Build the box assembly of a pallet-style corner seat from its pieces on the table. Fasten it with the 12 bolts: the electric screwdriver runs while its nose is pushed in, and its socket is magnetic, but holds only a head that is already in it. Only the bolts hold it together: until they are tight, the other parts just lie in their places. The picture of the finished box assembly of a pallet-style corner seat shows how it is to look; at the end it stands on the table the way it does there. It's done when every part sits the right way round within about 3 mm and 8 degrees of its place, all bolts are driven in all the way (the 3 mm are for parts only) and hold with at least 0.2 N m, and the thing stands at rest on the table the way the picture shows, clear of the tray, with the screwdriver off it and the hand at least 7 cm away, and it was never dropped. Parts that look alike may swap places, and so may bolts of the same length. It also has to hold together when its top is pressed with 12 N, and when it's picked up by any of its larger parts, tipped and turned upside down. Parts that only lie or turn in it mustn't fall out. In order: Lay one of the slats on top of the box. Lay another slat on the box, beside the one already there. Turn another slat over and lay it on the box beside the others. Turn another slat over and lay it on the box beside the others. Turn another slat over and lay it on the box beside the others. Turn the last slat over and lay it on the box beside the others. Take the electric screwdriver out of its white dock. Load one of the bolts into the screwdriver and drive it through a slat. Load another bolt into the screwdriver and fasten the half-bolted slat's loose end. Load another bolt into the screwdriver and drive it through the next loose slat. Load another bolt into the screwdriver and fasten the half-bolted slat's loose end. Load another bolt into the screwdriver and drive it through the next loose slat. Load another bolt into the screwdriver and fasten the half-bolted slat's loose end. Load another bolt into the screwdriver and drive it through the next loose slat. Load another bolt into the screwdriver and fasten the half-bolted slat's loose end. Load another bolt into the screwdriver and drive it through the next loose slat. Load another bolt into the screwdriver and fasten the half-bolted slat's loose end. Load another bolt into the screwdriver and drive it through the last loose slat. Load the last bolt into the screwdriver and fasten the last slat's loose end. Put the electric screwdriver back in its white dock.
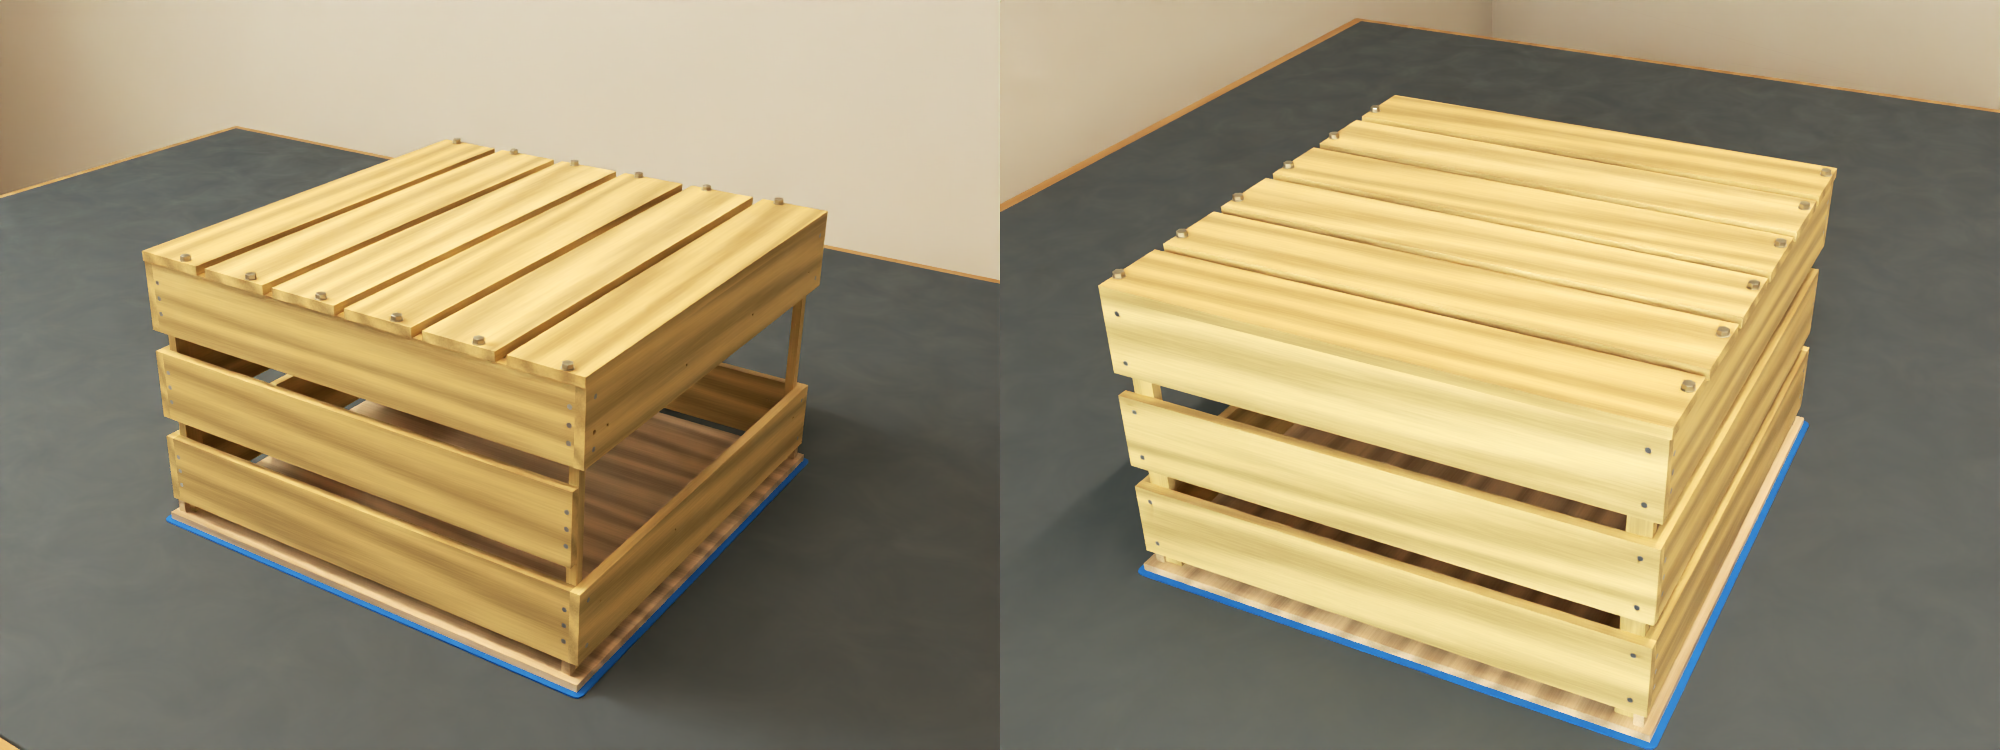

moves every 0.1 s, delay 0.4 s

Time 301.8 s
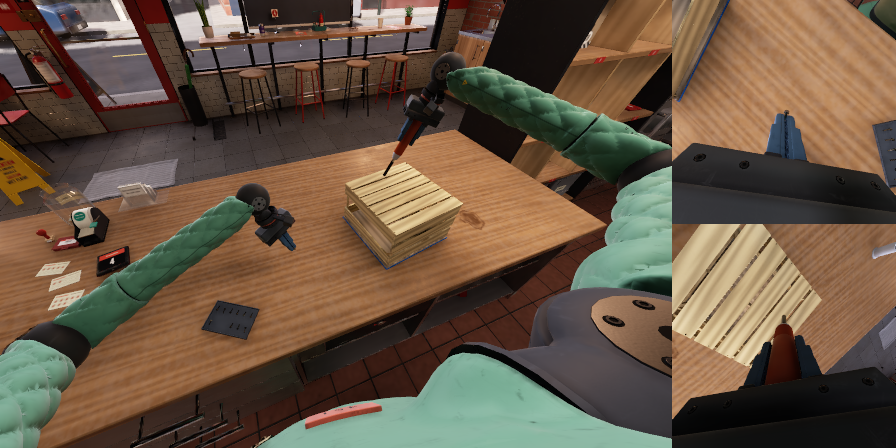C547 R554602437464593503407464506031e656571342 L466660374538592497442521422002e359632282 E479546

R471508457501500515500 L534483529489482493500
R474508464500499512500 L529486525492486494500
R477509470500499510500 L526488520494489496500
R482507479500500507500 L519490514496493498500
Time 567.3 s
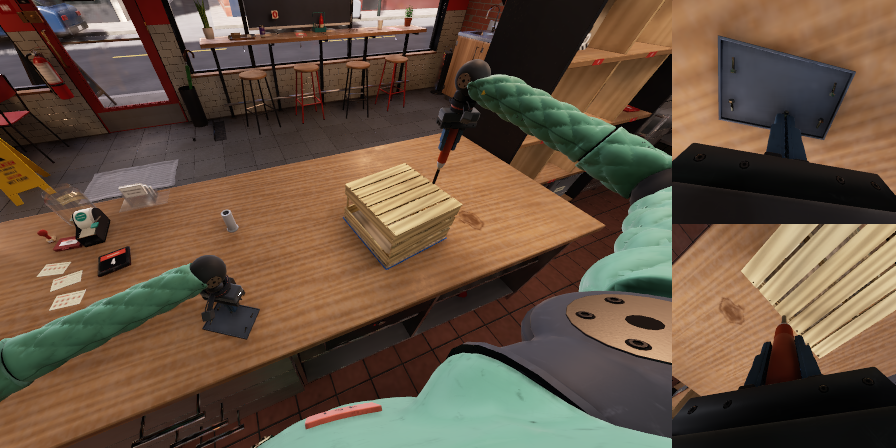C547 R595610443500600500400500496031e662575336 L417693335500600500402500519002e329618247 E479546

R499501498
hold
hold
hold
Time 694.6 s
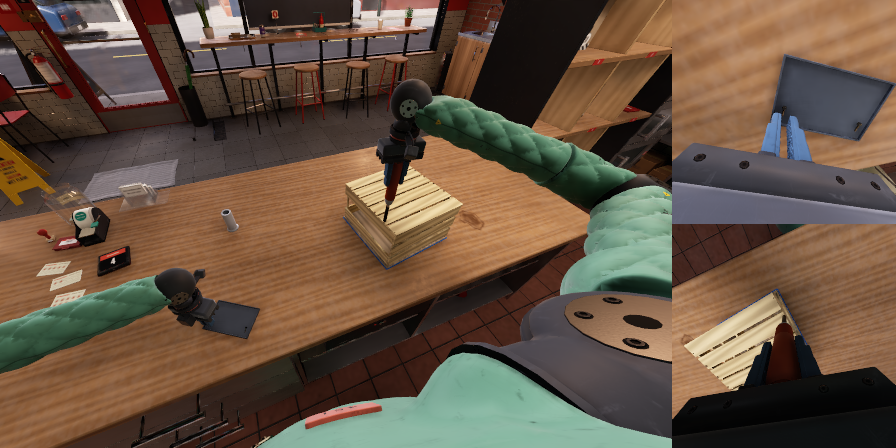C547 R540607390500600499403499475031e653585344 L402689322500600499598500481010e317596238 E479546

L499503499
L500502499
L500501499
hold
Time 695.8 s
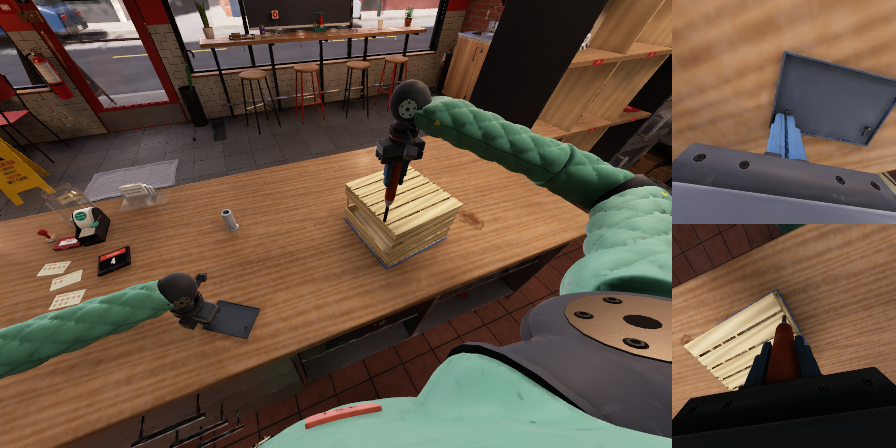C547 R540608391500600499403500475031e653585345 L402693322500600499598500480002e317597238 E479546

R500501499
hold
hold
hold
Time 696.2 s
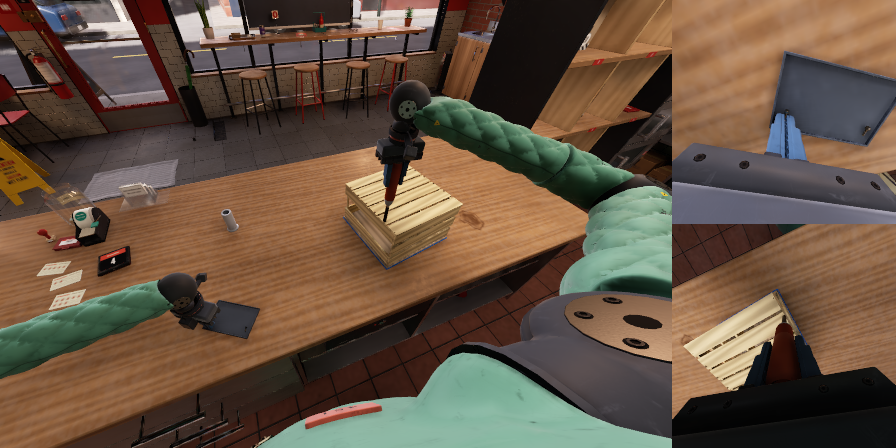C547 R540608391500600498403500475031e653585345 L402693322500600499598500480002e317597238 E479546

hold
hold
R500501498
hold
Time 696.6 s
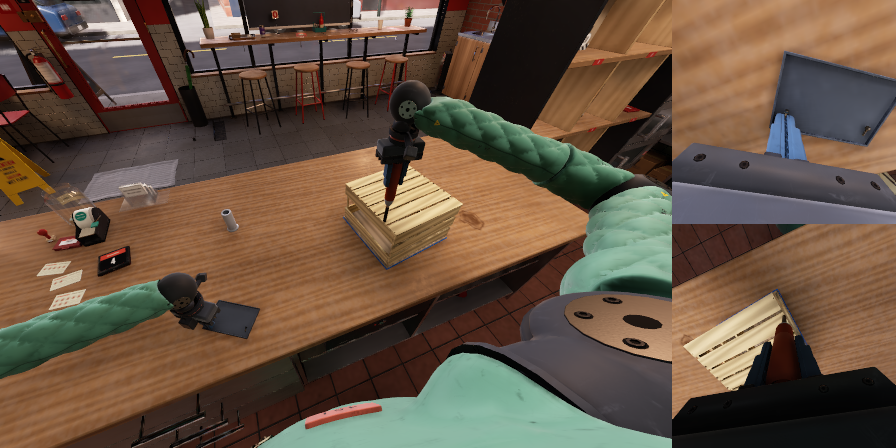C547 R540608391500600498403500475031e653585344 L402693322500600499598500480002e317597238 E479546

hold
hold
hold
R499501499
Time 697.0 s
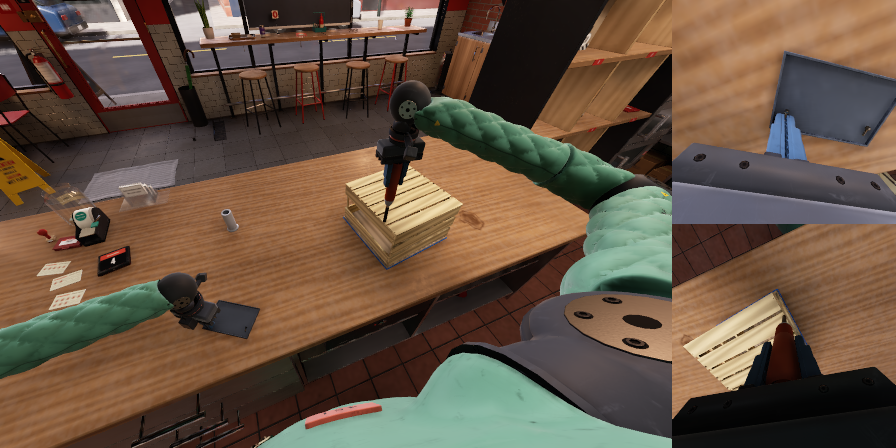C547 R540608390500600499403500475031e653585344 L402693322500600499598500480002e317597238 E479546

hold
hold
hold
R500501498
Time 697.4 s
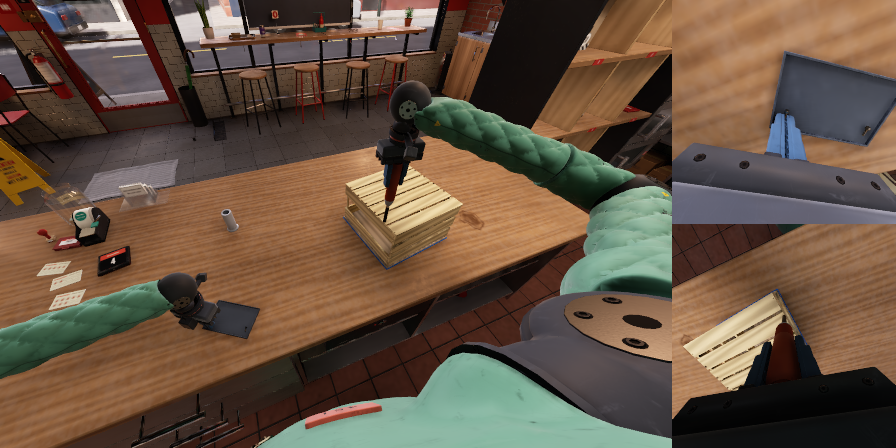C547 R540608390500600499403500475031e653585344 L402693322500600499598500480002e317597238 E479546

hold
hold
R500501499
hold
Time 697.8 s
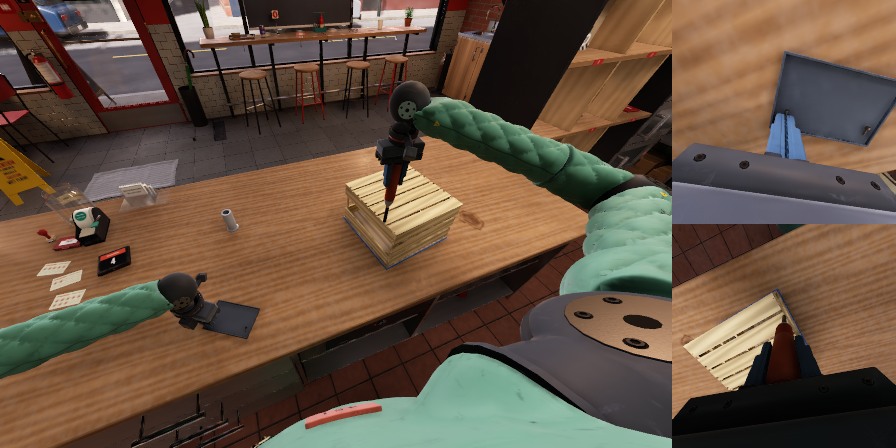C547 R540608391500600499403500475031e653585345 L402693322500600499598500480002e317597238 E479546

hold
hold
hold
hold
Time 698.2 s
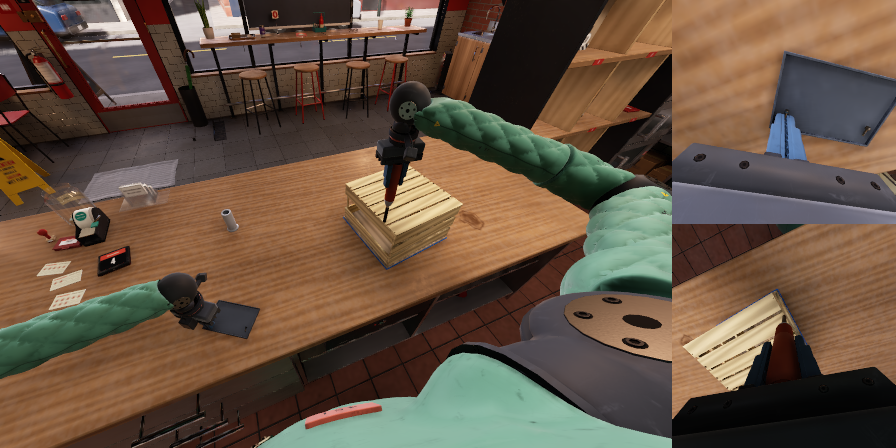C547 R540609390500600499403500475031e653585344 L402693322500600499598500480002e317597238 E479546

R499501499
hold
hold
R500501498
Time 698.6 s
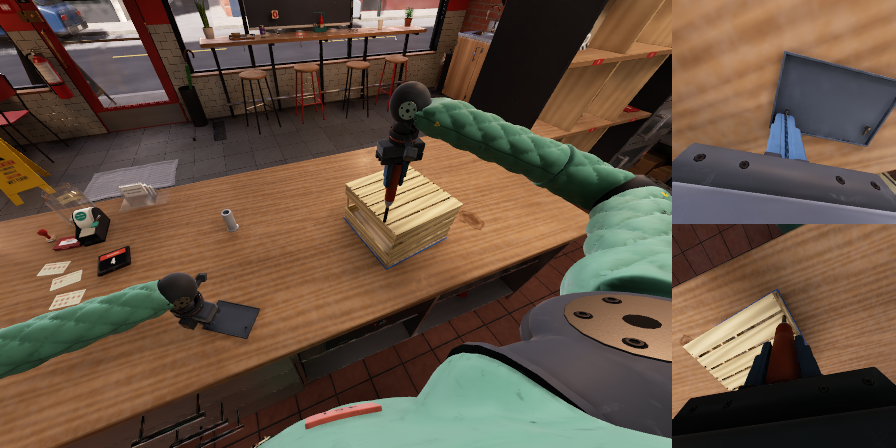C547 R540609390500600499403500475031e653585344 L402693322500600499598500480002e317597238 E479546

hold
hold
hold
hold
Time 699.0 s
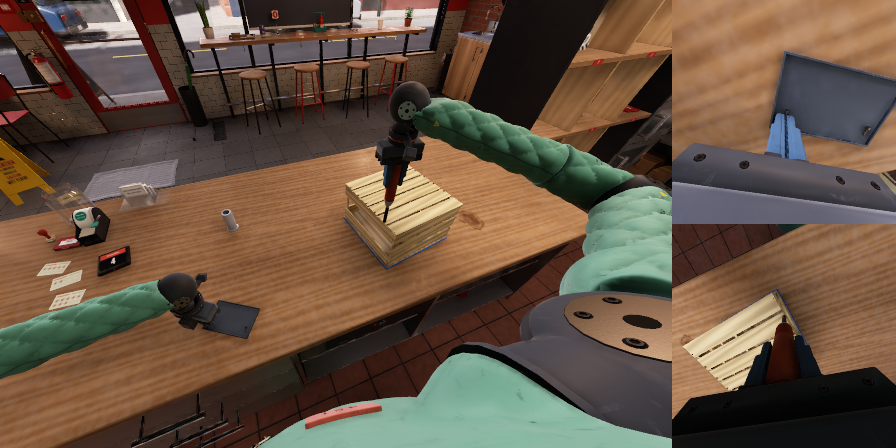C547 R540609391500600498403500475031e653585345 L402693322500600499598500480002e317597238 E479546

hold
R500501499
hold
hold
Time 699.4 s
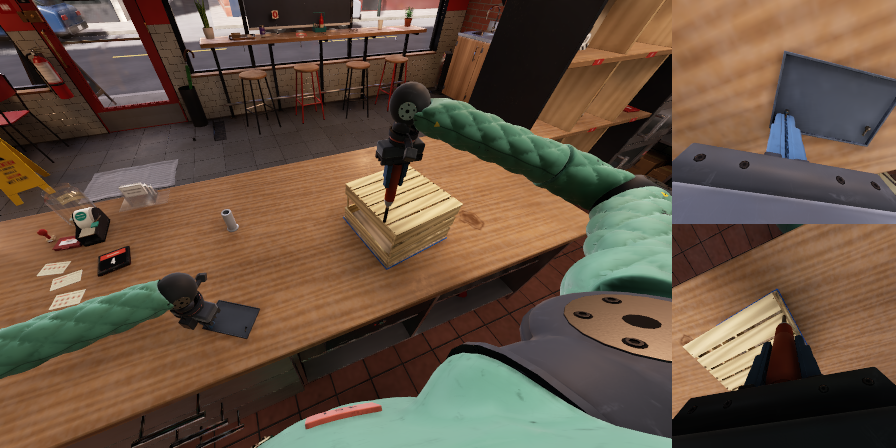C547 R540609390500600499403500475031e653585344 L402693322500600499598500480002e317597238 E479546

hold
hold
hold
hold
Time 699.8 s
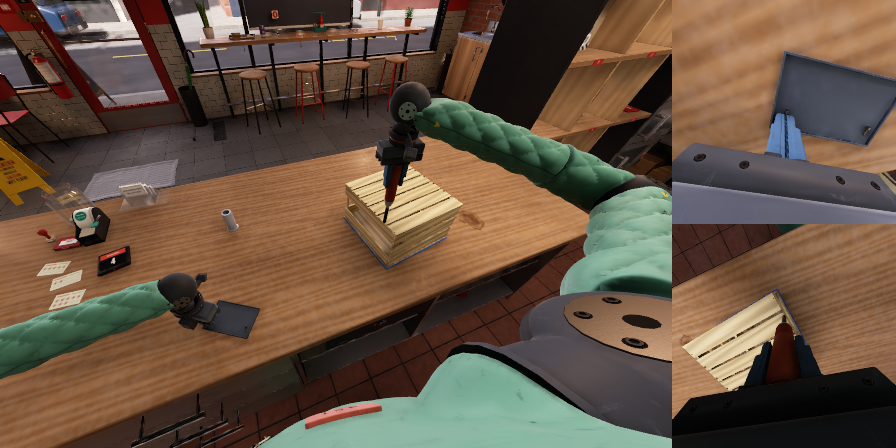C547 R540609391500600499403500475031e653585344 L402693322500600499598500480002e317597238 E479546

hold
hold
hold
hold
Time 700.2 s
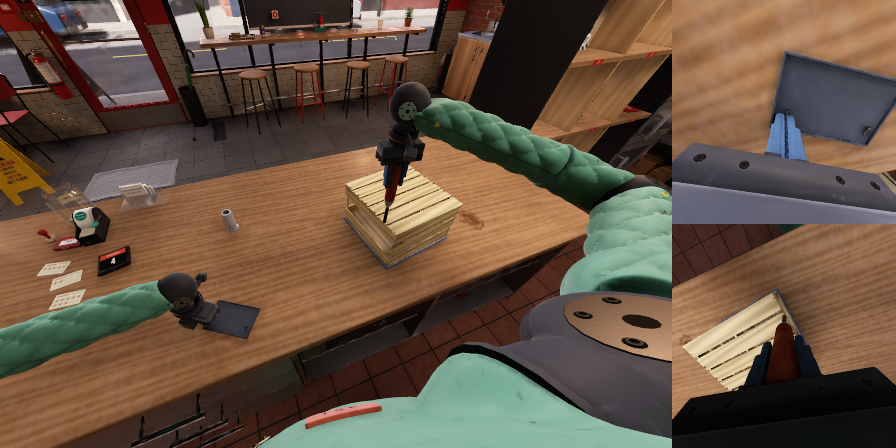C547 R540609391500600499403500475031e653585344 L402693322500600499598500480002e317597238 E479546

hold
hold
R500499499
R500498499
R500498499
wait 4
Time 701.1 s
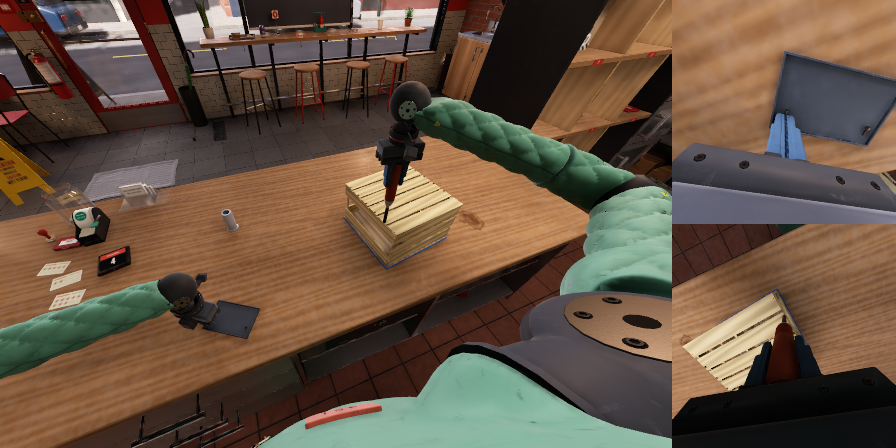C547 R540608390500600498403499475031e653585344 L402693322500600499598500480002e317597238 E479546

hold
hold
hold
hold
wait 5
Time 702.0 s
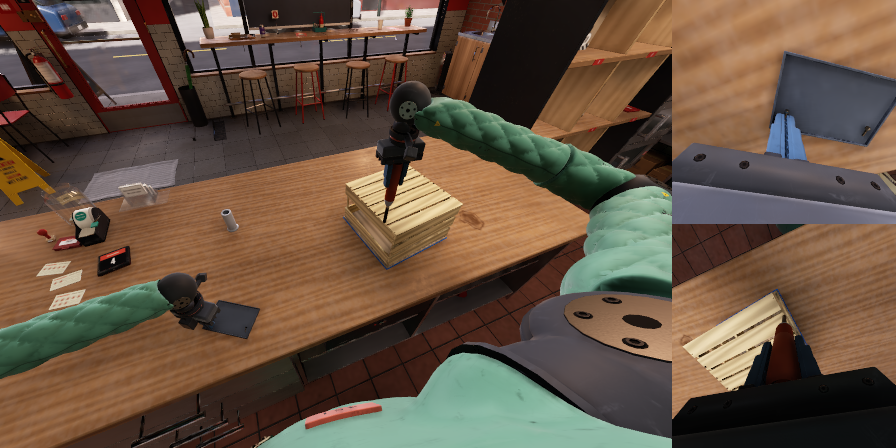C547 R540608390500600498403499475031e653585344 L402693322500600499598500480002e317597238 E479546

hold
hold
hold
hold
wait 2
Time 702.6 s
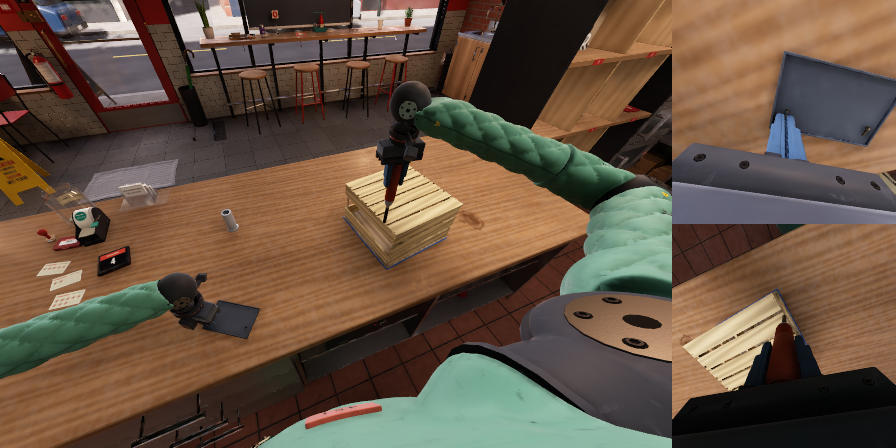C547 R540608390500600498403499475031e653585344 L402693322500600499598500480002e317597238 E479546

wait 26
R500497499 L502496501500499500500
R500495499 L504491503
R500492499 L509485507500494499500
R499489498e496496506 L514481512500486498500
R499488498e497492506 L520479517499476497500
R500489498 L525479521498467496500
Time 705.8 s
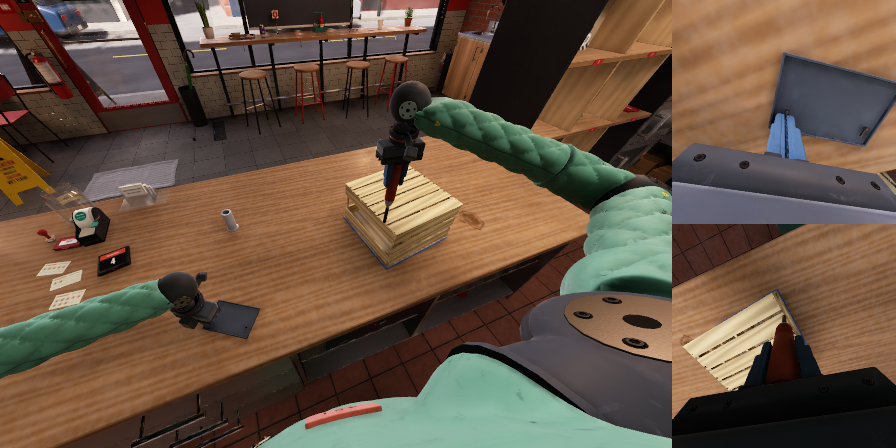C547 R540608390500600498403499475031e653585344 L403692322500600499598500481002e318597238 E479546

R500491499e497496504 L528482522497461495500
R500494501500500501500 L529484523497457495500
R500495501500501502500 L529484524496454495500
R500496500500501502500 L529485523495453494500
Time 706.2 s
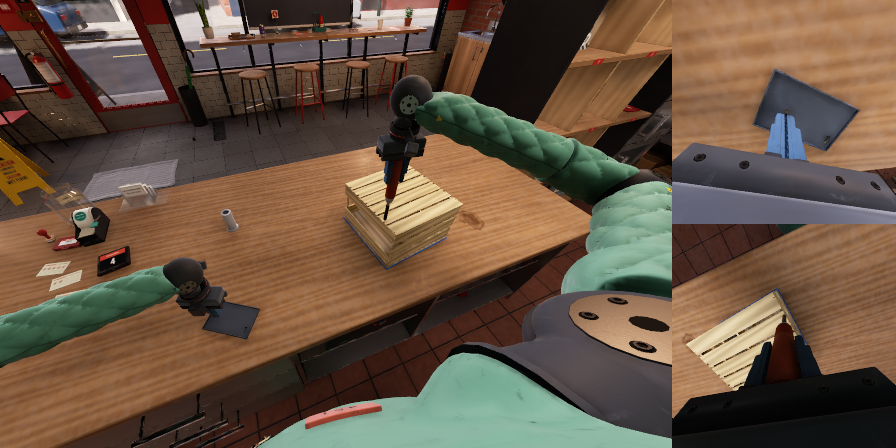C547 R540605390500600499403500475031e653583345 L410684329503600499600497507002e319598243 E479546

R500495502500501503500 L528485523494455495500
R500496503500502505500 L528485523493455495500
R500497504500503507500 L528485524492455495500e519517527
R500497504501503508500 L528486525491454495500
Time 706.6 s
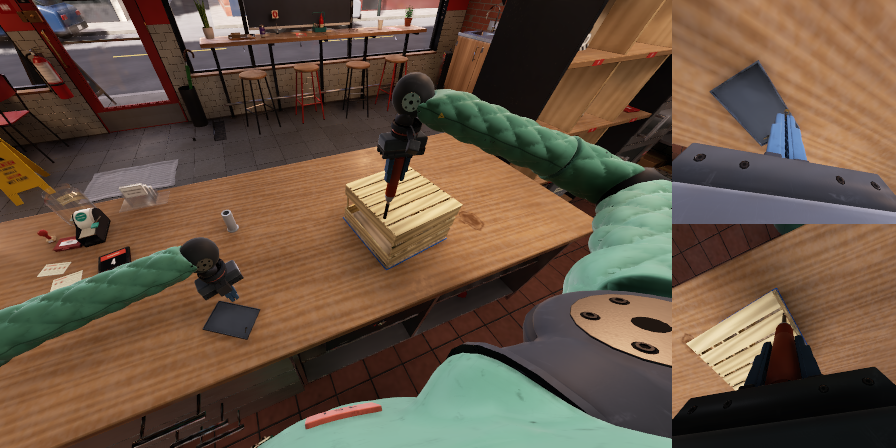C547 R540605391498600499403498476031e654581344 L422678339512599498574493566002e325605252 E479546

R499498505501503509500 L528486525489454495500
R498499505500504511500 L529485524489455495500
R497501505500505513500 L529486523488455495500
R497501505500505513500 L529487524487455495500e525516524
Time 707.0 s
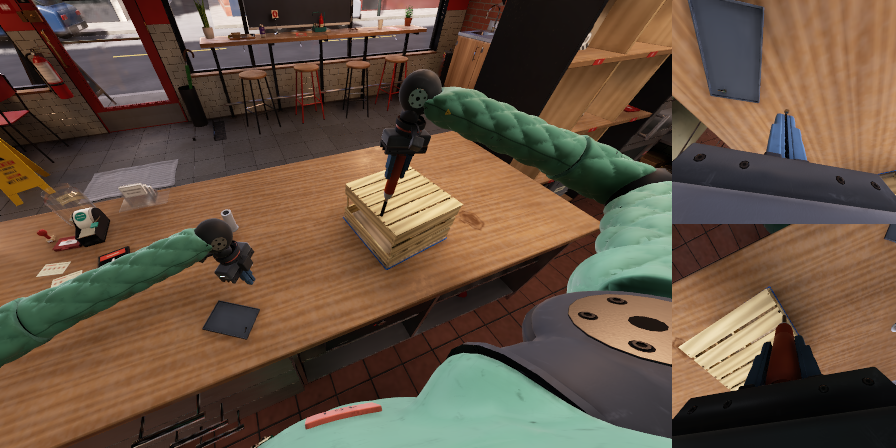C547 R540603393490599499403490479030e656580342 L434671349521598498516499599002e332612262 E479546

R496501504500505513500 L528487524486456495500
R495503503499505513500 L529487525485455495500
R495503503499505514500 L530487524484456495500
R495502503499505514500 L529486524483457495500
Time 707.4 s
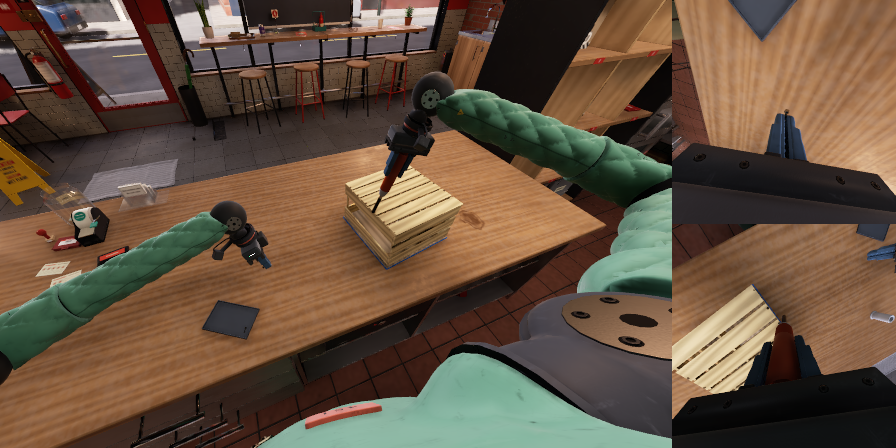C547 R539604396473596500405474485030e661578336 L447666360529596497453517586002e341619271 E479546

R495502502499505513500 L529486524482457496500
R494503501499504512500 L529486524481457496500e532510524
R493503501499503512500 L530487523480458496500
R493502502498504511500 L529486524479458495500
